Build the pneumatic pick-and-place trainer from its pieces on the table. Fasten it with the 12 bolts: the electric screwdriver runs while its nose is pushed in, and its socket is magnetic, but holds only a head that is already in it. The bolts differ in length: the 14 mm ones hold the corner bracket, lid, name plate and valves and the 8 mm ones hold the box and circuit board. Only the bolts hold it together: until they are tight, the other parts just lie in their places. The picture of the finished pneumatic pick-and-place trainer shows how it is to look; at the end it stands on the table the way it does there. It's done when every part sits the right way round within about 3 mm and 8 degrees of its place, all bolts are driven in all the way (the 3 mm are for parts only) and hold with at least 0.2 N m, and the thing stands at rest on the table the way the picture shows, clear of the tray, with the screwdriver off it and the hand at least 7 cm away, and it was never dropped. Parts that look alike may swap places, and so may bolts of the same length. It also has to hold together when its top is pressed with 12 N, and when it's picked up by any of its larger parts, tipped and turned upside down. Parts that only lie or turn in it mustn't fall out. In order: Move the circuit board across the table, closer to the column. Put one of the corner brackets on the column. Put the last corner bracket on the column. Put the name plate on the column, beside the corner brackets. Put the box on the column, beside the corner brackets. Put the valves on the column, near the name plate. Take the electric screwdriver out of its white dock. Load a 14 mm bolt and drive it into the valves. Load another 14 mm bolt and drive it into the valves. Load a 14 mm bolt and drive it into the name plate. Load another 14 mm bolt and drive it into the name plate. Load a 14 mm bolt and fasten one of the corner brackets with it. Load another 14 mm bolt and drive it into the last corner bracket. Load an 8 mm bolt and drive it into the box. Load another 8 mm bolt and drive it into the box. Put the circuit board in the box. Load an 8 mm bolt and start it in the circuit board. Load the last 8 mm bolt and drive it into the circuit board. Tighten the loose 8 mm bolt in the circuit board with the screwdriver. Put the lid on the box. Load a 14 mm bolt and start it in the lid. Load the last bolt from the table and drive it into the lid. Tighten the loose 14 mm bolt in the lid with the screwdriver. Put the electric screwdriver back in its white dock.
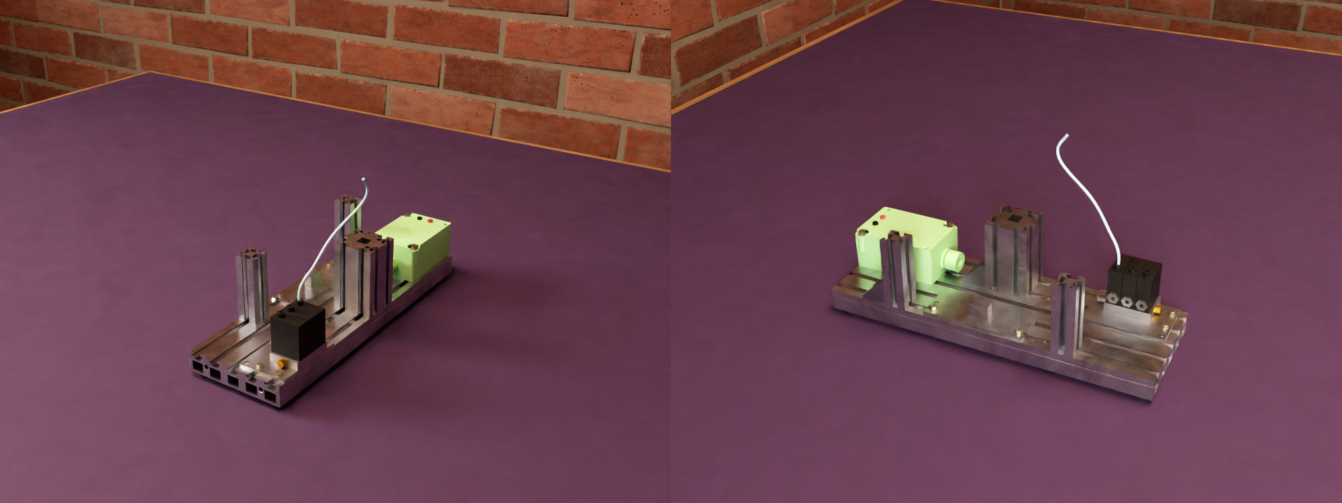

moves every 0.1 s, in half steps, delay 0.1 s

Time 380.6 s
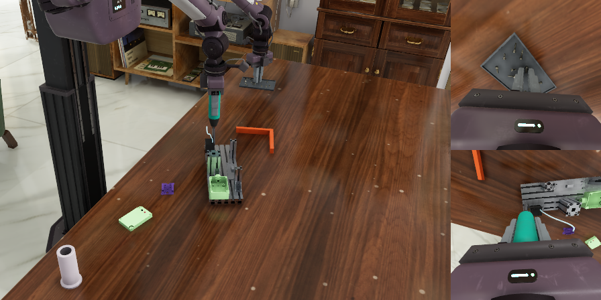C532 R494677585501600501508501400036e457562537 L540715727500600501582500557009e482597718

R497506500 L497498500502500499503
L497496497500500500496
hold
L499498498
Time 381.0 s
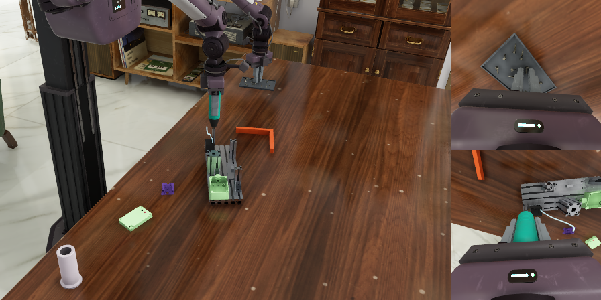C532 R495677585501600501508500400036e458562537 L540715727500600501582499557005e482597718

L496498501
L493498504
R497506500
hold
